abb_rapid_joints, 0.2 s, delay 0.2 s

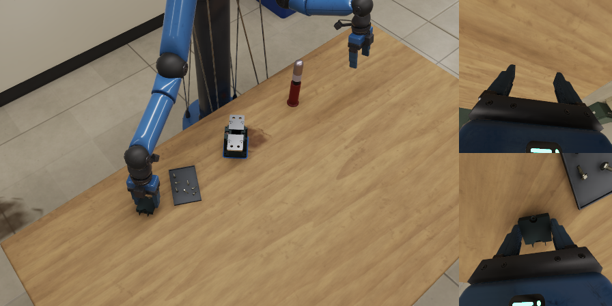R joints 57 29 50 1 -73 -8, 375 -667 29, 8 -8 -99, 77 64 1, 59. L joints 12 -3 117 0 -102 -2, 442 290 157, 21 4 -98, -17 99 0, 79. Torso joints 742. Base. Camera 1140 -924 1359, -45 37 -81, 63 77 -1
T_ROB_R: MoveAbsJ [57.3,29.2,49.8,1.4,-72.9,-7.6], vmax, fine, tool0;
T_ROB_R: g_MoveTo 59.4;
T_ROB_L: MoveAbsJ [11.7,-3.1,116.7,0.2,-101.6,-1.9], vmax, fine, tool0;
T_ROB_L: g_MoveTo 79.1;
Set_torso [742.3];
Set_base [0.0,0.0,0.0];

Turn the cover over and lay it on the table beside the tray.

T_ROB_R: MoveAbsJ [57.2,29.7,47.5,1.4,-71.1,-7.5], vmax, fine, tool0;
T_ROB_R: g_MoveTo 49.5;
T_ROB_L: MoveAbsJ [11.6,-3.0,116.6,0.2,-101.6,-1.8], vmax, fine, tool0;
